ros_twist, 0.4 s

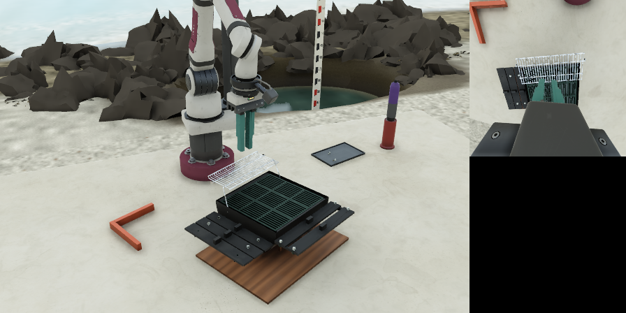R 316 25 227, -3 -2 -100, -31 95 -1, 12. Camera 1349 -300 773, -85 24 -47, 29 96 -3

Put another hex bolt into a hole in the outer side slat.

twist: {linear: {x: -0.113, y: 0.167, z: -0.029}, angular: {x: -0.03, y: 0.05, z: 0.87}}
gripper: {position: 0.012}
